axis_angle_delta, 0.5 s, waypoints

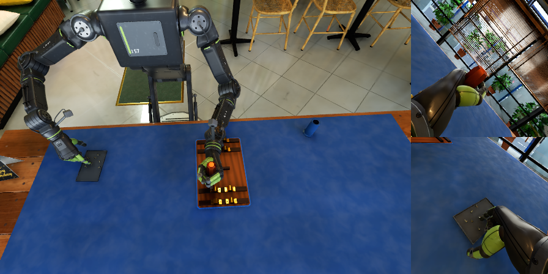R 414 -313 26, -22 17 -96, 90 41 -14, 53, tips 15 0 124, 15 93 125, 6 44 74, -10 40 66, -21 39 60. L 641 190 203, 68 -73 5, -72 -68 -12, 0, tips 35 -64 102, 20 -37 68, 6 -36 68, -9 -32 64, -21 -30 62. Base. Camera 860 225 824, -53 0 -85, 4 100 -2

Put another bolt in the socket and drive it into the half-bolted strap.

right position: -0.2 1.2 0.0; gripper: 5.3; thumb: 0.0 0.0 0.0; index: 0.0 -0.1 0.0; middle: 0.0 0.0 0.0; ring: 0.0 0.0 0.0; little: 0.0 0.0 -0.1
left position: 0.0 0.1 0.1; rotation: 0.92 0.11 -0.38 0.3; thumb: -0.1 -0.2 -0.1; index: 0.1 -1.0 -1.0; middle: 0.0 -1.0 -1.0; ring: -0.1 -1.2 -1.2; little: -0.1 -1.0 -1.4
base: 0.0 0.0 0.0
